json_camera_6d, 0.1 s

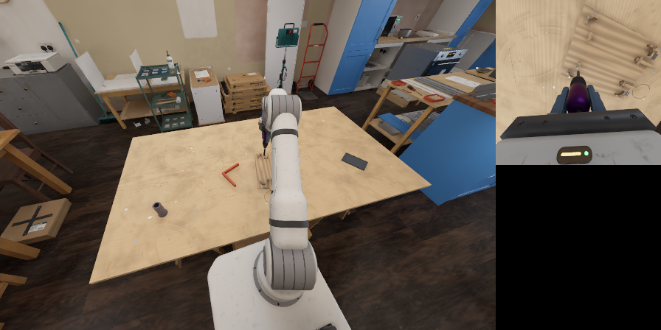R 108 -160 999, 0 67 74, 49 65 -58, 35. Base. Head -19 48. Camera 824, 0 -67 -74
{"arm": {"position": [0.108, -0.160, 0.999], "rotation": [0.869, -0.368, 0.330, 0.494, 0.648, -0.580], "gripper": 0.035}, "base": [0.000, 0.000, 0.000], "head": [-0.324, 0.836]}

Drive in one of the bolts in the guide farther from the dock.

{"arm": {"position": [0.113, -0.162, 1.003], "rotation": [0.869, -0.368, 0.330, 0.494, 0.648, -0.580], "gripper": 0.000}, "base": [0.000, 0.000, 0.001], "head": [-0.321, 0.836]}
